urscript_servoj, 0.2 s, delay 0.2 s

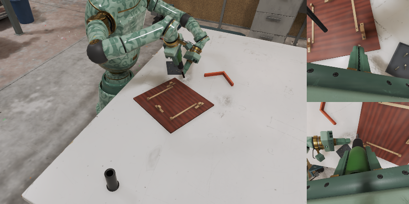R joints 112 57 -83 105 138 -94 77, 528 -210 244, 12 43 -90, 2 -90 -43, 36. L joints 81 17 -74 80 123 -79 113, 520 -60 74, -21 -64 -74, -65 65 -38, 2. Torso joints 216. Base. Camera 815 -1074 792, -32 66 -68, 90 44 0
servoj([1.9607, 1.0032, -1.4545, 1.8244, 2.4074, -1.6347, 1.3391]) # right
rq_move(171) # right
servoj([1.4083, 0.2984, -1.2980, 1.3939, 2.1393, -1.3769, 1.9719]) # left
rq_move(251) # left
set_torso([0.216])
set_base([0.000, 0.000, 0.0000])

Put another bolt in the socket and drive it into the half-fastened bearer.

servoj([1.9612, 1.0046, -1.4531, 1.8245, 2.4099, -1.6345, 1.3380]) # right
rq_move(253) # right
servoj([1.3518, 0.1663, -1.2470, 1.0702, 2.3444, -1.2916, 2.1876]) # left
rq_move(255) # left
